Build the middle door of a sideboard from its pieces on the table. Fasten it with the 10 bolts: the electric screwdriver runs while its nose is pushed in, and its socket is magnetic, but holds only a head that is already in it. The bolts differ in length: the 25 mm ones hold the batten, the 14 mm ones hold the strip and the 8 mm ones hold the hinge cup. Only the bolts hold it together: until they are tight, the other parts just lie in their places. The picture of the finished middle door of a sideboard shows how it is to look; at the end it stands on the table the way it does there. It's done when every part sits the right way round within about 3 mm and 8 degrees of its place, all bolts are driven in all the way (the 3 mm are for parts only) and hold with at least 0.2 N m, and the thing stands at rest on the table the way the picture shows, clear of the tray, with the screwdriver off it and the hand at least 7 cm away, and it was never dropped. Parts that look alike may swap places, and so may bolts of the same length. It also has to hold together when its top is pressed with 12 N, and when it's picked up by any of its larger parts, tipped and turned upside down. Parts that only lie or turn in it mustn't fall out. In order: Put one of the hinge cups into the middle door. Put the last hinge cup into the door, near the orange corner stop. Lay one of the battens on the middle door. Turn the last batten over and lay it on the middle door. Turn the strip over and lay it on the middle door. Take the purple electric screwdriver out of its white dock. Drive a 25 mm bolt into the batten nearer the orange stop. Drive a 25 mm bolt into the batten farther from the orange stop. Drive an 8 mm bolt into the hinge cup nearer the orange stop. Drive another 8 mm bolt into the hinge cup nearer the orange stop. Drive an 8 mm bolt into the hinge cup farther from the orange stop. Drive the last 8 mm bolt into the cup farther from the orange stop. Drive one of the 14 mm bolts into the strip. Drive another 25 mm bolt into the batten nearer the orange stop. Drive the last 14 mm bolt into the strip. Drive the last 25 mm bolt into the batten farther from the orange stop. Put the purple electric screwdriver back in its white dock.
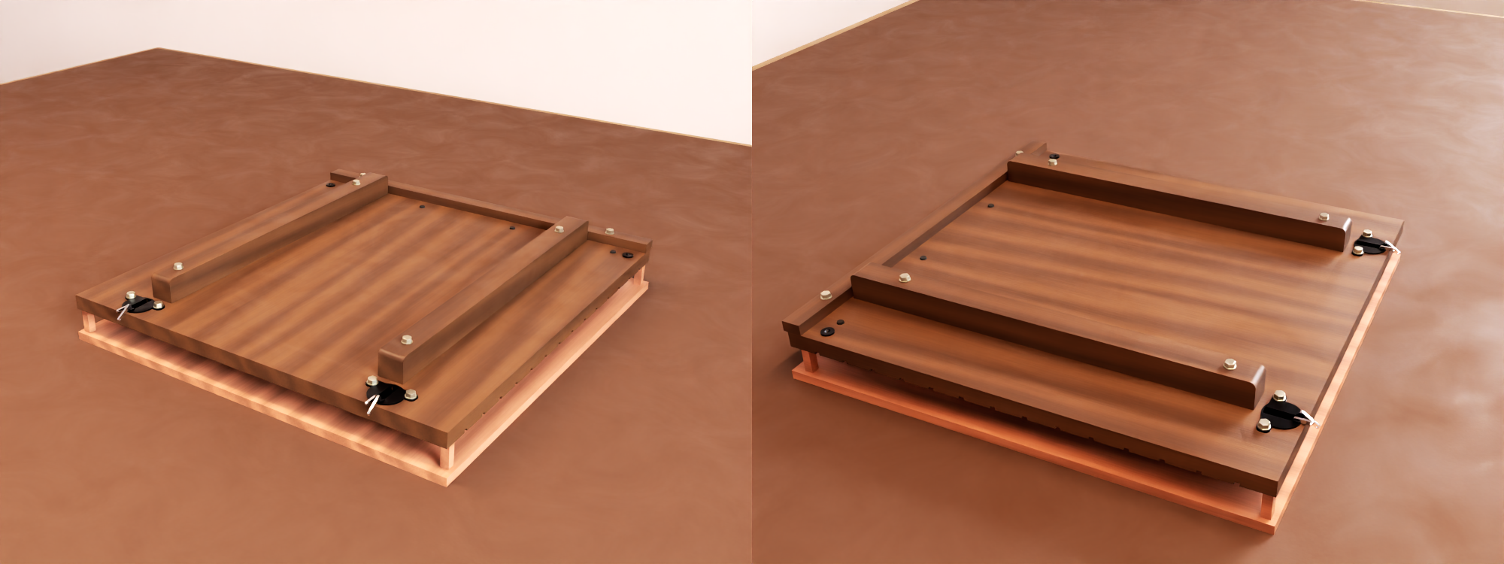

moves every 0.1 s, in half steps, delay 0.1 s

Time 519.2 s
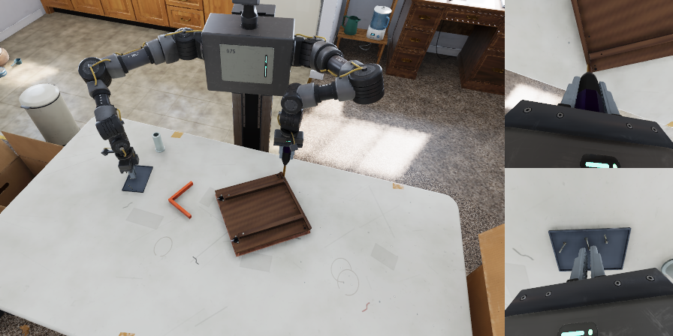C550 R367783484500600500491500600008e345684532 L533745477500600500401500512033e586650468

L502504501
L500502500
L500498500
hold
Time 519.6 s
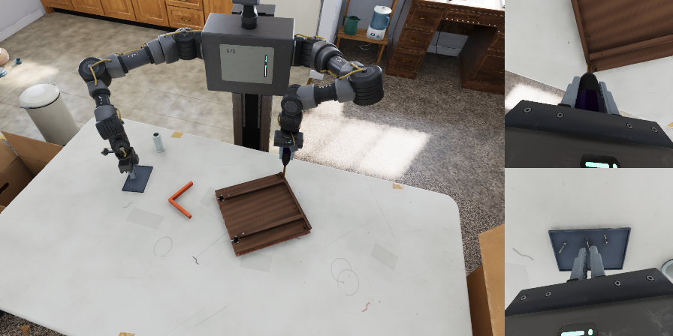C550 R367783484500600500491500600008e345684532 L533746477500600500401500512033e586651468

hold
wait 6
L500500500
L500502500
L500506500
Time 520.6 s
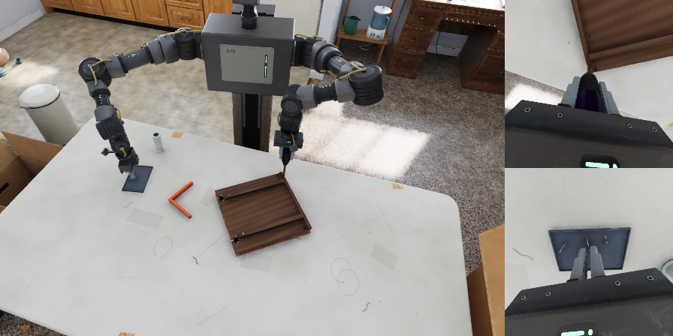C550 R367783484500600500491500600008e345684532 L533746477500600500401500512033e586651468

hold
hold
hold
hold
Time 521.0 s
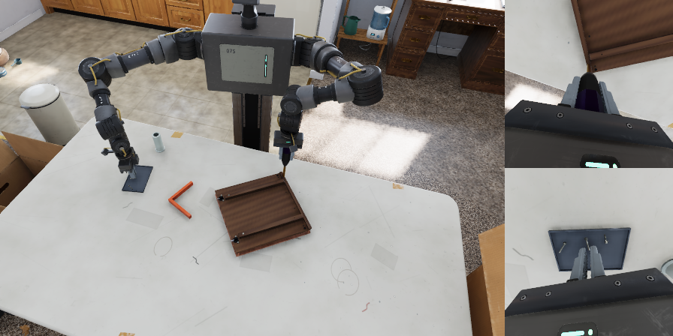C550 R367783484500600500491500600008e345684532 L533747477500600500401500512033e586651467

hold
hold
L500506500e506528496
hold
hold
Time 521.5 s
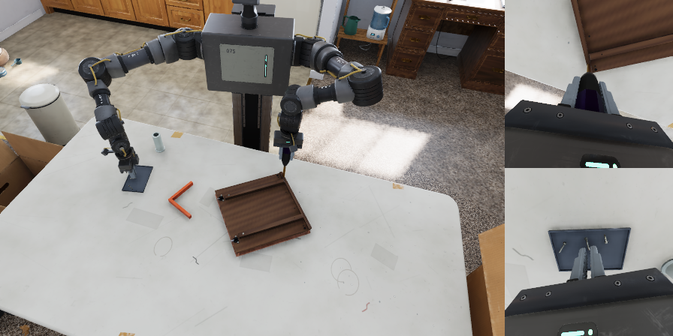C550 R367783484500600500491500600008e345684532 L533747477501600500401501512033e586653467

L503506499
hold
hold
R498502499 L500506500
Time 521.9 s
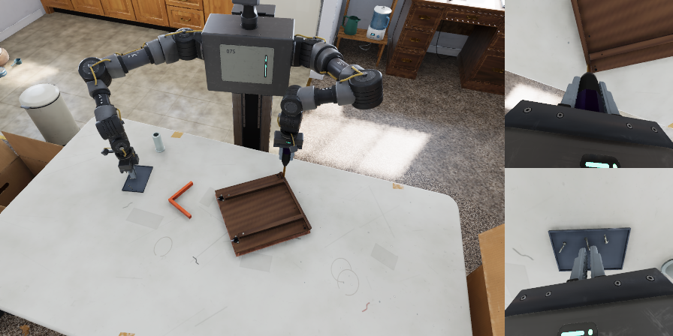C550 R367783484500600500491500600008e345684532 L533747477500600500401500512033e587654467

R496506498
R496508500 L500508500
R496510500
R496510500
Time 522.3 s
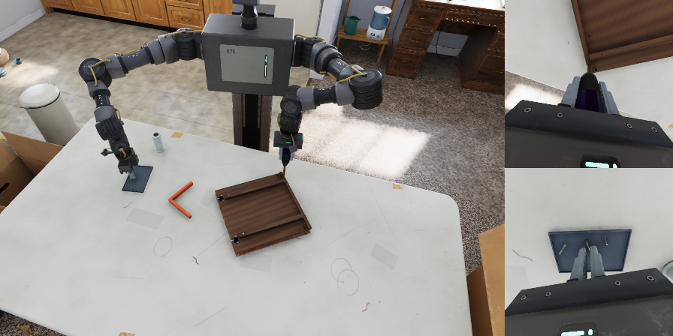C550 R366784484500600500491500600008e345685532 L533747477500600500401500512033e587654467

R496510498
R498510499 L503508499
R501510498
R501508498
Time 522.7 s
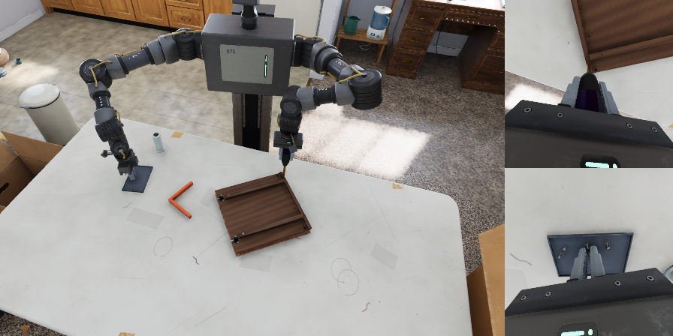C550 R365787484501600500491500600008e345686532 L533748477500600500401500512033e587655467

R501506498 L500506500
R500506500 L500508500
R502506501
R502506501
